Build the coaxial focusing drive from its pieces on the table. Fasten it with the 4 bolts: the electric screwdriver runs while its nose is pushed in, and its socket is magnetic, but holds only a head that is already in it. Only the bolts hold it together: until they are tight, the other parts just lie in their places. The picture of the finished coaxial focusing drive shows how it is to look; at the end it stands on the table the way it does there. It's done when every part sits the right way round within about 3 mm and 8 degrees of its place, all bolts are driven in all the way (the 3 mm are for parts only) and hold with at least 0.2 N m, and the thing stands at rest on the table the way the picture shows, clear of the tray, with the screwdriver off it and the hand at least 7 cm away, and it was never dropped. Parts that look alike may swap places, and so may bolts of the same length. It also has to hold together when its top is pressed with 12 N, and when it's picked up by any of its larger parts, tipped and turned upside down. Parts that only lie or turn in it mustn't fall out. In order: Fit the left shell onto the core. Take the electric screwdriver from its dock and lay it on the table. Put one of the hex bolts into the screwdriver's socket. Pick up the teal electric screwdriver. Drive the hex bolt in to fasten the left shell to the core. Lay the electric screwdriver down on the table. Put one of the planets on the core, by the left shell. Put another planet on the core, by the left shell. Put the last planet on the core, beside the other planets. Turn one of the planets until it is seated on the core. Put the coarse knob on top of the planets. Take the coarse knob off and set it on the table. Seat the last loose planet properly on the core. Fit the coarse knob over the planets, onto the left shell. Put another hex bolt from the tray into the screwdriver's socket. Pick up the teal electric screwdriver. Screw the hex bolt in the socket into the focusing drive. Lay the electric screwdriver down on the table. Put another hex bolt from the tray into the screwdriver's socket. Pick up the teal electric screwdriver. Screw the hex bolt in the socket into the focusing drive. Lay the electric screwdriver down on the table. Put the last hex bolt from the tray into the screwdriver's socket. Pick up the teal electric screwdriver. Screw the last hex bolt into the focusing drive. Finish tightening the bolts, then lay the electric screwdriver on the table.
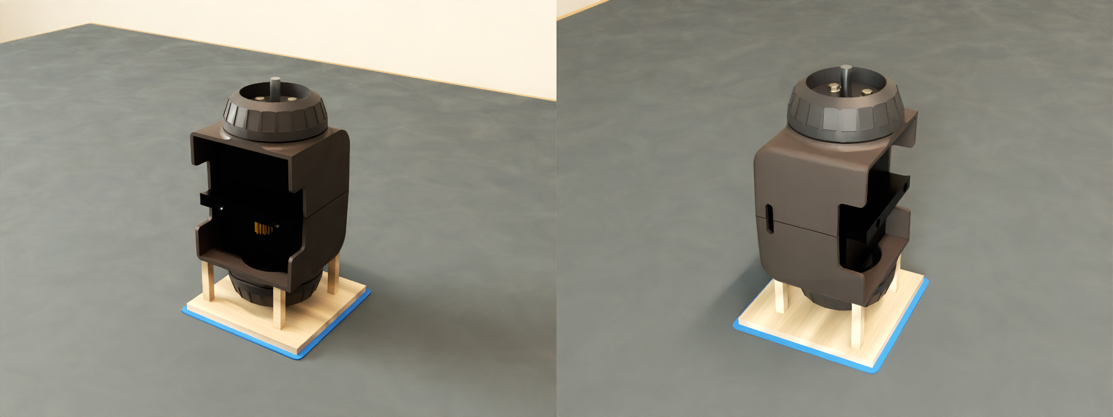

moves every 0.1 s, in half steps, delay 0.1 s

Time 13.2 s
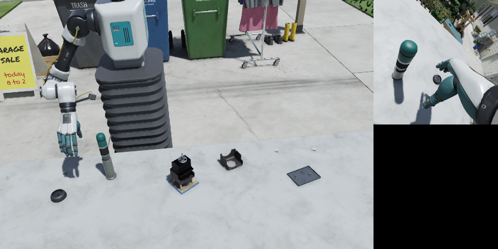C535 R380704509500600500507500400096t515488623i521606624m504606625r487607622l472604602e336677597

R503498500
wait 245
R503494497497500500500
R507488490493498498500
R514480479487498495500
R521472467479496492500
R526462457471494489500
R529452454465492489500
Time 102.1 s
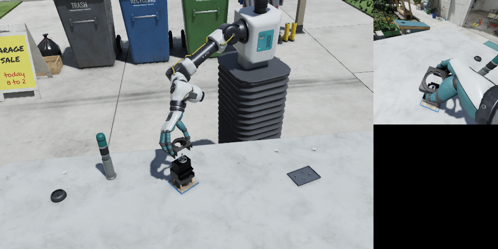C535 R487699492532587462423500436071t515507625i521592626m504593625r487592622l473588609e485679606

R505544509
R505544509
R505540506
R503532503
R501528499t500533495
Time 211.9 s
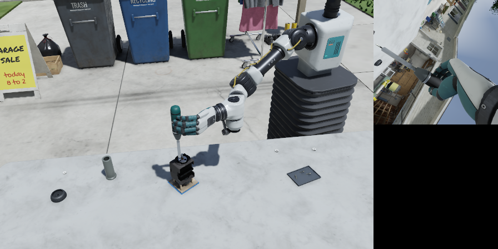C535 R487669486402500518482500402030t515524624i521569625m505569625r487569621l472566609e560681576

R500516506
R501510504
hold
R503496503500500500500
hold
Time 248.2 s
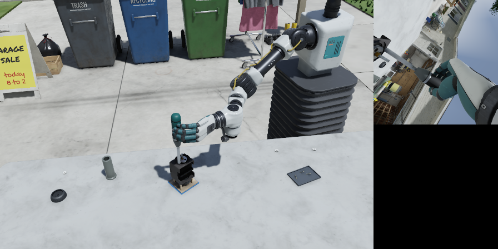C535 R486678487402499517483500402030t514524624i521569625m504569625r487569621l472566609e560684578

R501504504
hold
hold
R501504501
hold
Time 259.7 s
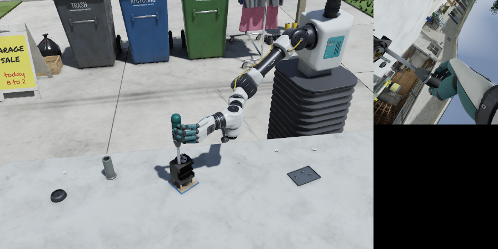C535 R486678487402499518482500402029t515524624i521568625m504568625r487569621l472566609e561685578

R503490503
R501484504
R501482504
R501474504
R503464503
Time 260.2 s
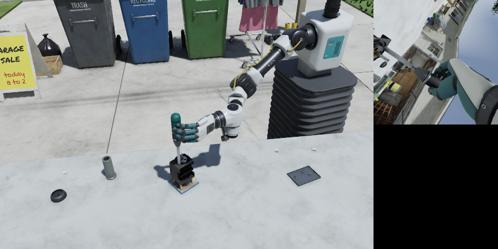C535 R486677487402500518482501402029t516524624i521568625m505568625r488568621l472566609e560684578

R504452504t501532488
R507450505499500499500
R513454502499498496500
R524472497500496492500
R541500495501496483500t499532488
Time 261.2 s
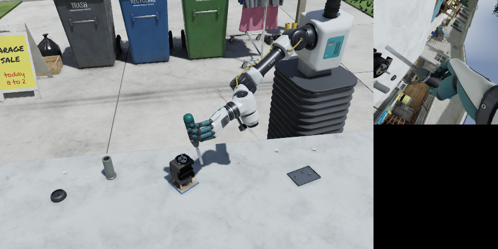C535 R503677483404525511490507401029t517524624i521569625m505568625r488568621l472566609e560683577

R586548484503490459500
R586548484503488459500t498532488
R586548484504488461500
R586550484503488459500
R586548484503490459500
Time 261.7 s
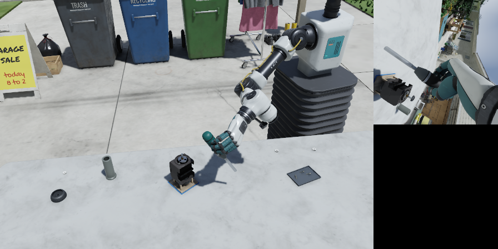C535 R523691479416554504503512401029t516524624i521569625m505568625r488568621l472566609e565688575

R584548482503490459500t499531489
R586548484504490461500
R583548484504490461500
R584548485504490461500
R583550484503488459500
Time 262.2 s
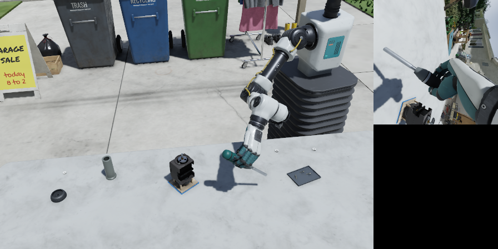C535 R544705474438579500515512402029t515524624i521569625m505568625r487569621l472566609e572692571

R580548483503488459500
R579550482503490459500
R581550482503490459500
R581550482503490462500
R581550482502488460500
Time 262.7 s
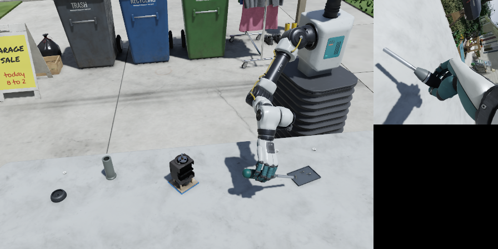C535 R564720469467595499527508404029t515524624i521569625m505568625r487569621l472566609e578695568

R581550482504490461500
R574548483504490463500
R563546486503492470500
R544544492501494477500
R527542497501496486500
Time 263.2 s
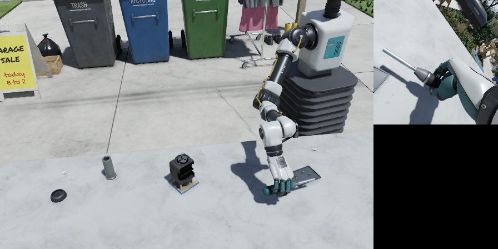C535 R582733464495600500536502407029t515524624i521569625m505569625r487569621l472566609e585698564

R514538501499498493500t501532488
R507532502
R503522503
hold
hold
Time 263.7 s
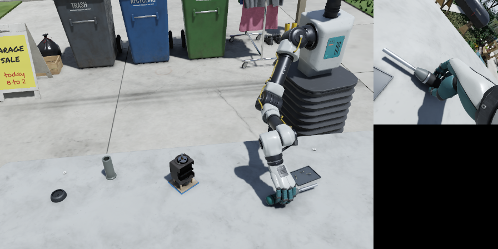C535 R585742464500600500538500407029t515524624i521569625m505569625r487569621l472566609e588699564

hold
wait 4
R503496503
R503500503
R501502504
R500502503
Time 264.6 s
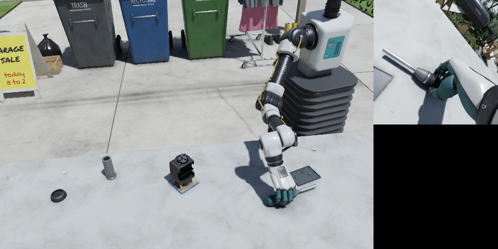C535 R585743464500600500538500407029t515524624i521569625m505569625r487569621l472566609e588700564

R500502503t502532488
R501502501
R503494503m500491497
hold
Rt502532489
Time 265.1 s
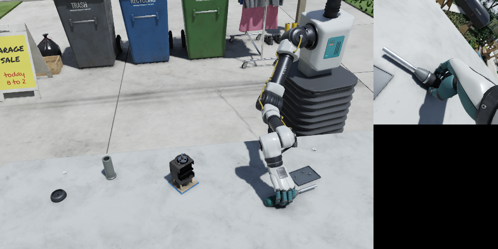C535 R585744464500600500538500407029t515524624i521569625m504569625r487569621l472566609e588700564

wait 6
Rt501523493i500487496m500494498r500497499
Rt500507499i500496500m500498500r500499500
Rt500499500i500501500m500501500r500501500l500501500
R501496504t500497500i500503500m500503500r500504500l500504500
Rt500495500i500505500m500505500r500506500l500507500
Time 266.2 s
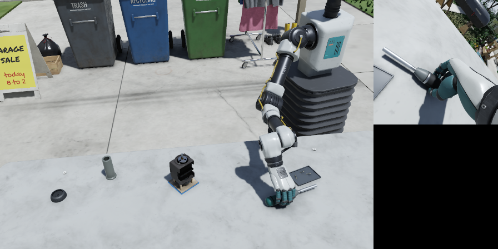C535 R585744464500600500538500407033t515522625i521570625m504570626r487570621l472567609e588700564

Rt500488500i500513500m500512500r500511500l500515500
Rt500491500i500510500m500509500r500508500
Rt500496500i500505500
R501496501l500503500
Ri500499500
hold
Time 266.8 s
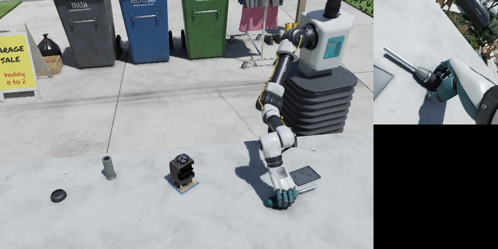C535 R585744464500600500538500407053t514513625i521581625m504581626r487581621l472583609e588700564

hold
R500492503
R500482503
R500468503
R503452503
R503444503
R501450501
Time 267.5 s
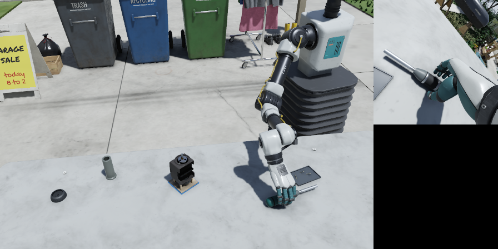C535 R585740464500600500538500407053t514513625i521581625m504581626r487581621l472583609e587699564

R500464503
hold
R503490503
hold
hold
hold
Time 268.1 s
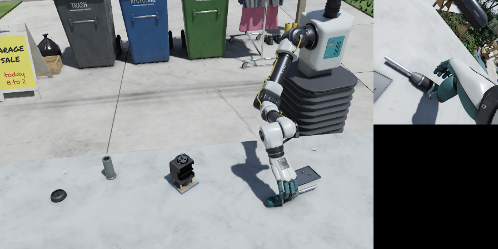C535 R585733464500600500538500407053t514513625i521581625m504581626r487581621l472583609e586697564

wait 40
Rt501499500i500501500m500498499
Rt500494501i498508501m500486493r500493498l501497500
Rt500485501i496517501m501473479r501477487l503481497
Rt500479499i495518499m502469462r502461464l506460481
Rt501482497i496515497m502478462r503469451l505460459
Rm501491473r502486462l505479459
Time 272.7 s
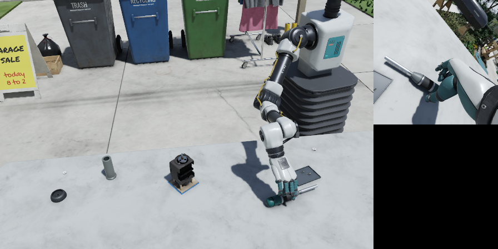C535 R585733464500600500538500407062t515498626i517597626m505553603r488554606l474560605e586697564

Rl501496472
Rm500500494l500501489
Rm500500498r500500498
Rl500500498
hold
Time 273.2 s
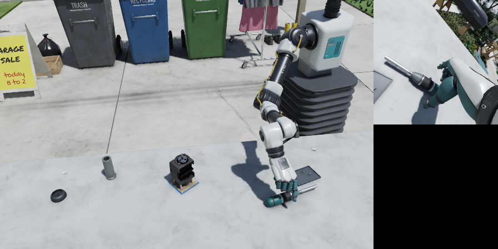C535 R585733464500600500538500407072t516488623i515605624m506544575r490540567l479539560e586697564

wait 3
R501496504t500511502i500495502
R505496509499494499500t500517500i500489501
R512498519497488500500t500516497i500486501
R521498529493478501500t500512491i500488496
R529498541491470502500t500512484i500488487
R535498550490464501500t500511486i500488483
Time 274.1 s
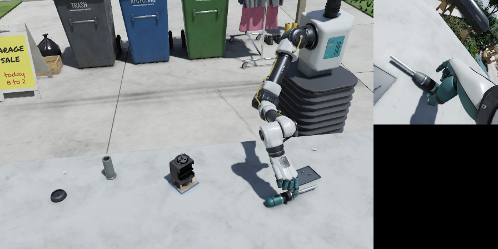C535 R587733466500600498544498410045t516507620i515590625m506544575r490540566l479539560e583699566

R539498554490460501500t501512491i501490487
R540498555490458501500t501510497i502490494
R539498554490458501500t500504499i501491499
R539500554490458501500t500501500i501495500
R539500554490458501500i500497500
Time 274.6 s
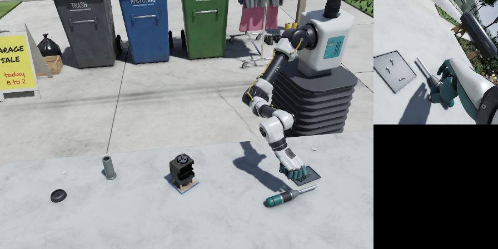C535 R595733478500599490570492429019t517523606i517571608m506544575r490540566l479539560e574700577

R542500554490458501500
R540498553490460501500t500502500i500499500
R539498554490458501500t500502499i500497499m500500499r500500499
R539498554492458500500t500506498i501493498m500500497r500500497l500500498
R537500555492458500500t501507498i502492497l501500497
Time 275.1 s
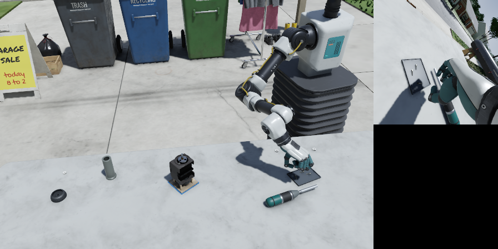C535 R605734490504598482590489458017t517524606i517568607m506544574r490540566l479539560e567697585

R539500554490460501500t500500501i499502501m500500501r500500501l500500501
R539500554490460501500i499505502l500500501
R539498554490458501500
R537500552490458501500
R537500552490458501500i500501500
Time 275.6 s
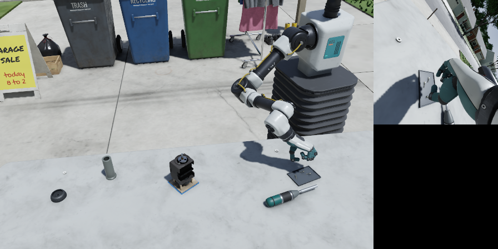C535 R614735502510596476599488491014t517526606i517567608m506544574r490540566l479539559e563695589

R537500552490460501500
R537500552490458501500
R539500551490458501500
R539498548490458501500
R539498551490460501500
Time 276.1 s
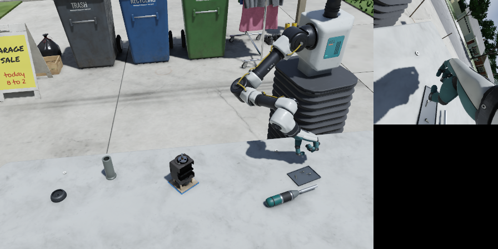C535 R623735514518594472596490527015t517526607i517568608m506544574r490540566l479539559e563696592

R537500552490460504500
R539500554490460504500
R540500553490458501500
R539498551490460501500
R535500547491462502500
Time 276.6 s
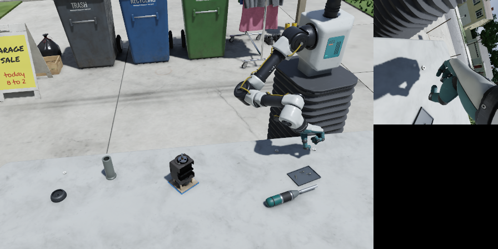C535 R632736526526592471582495558015t517526607i517568608m506544574r490540566l479539559e568703594

R531502539493468501500
R524508529496474501500
R515516519497484500500
R509520510499492501500
R504516504
